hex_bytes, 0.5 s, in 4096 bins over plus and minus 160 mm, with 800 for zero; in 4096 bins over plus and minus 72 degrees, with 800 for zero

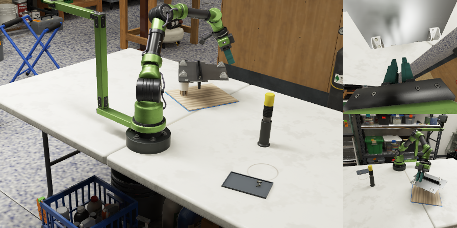R 285 666 1981, 42 91 4, -4 -2 100, 14. Camera 1618, 1 43 90, 100 -3 0

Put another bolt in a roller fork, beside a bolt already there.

8932598A37A981279AE1B
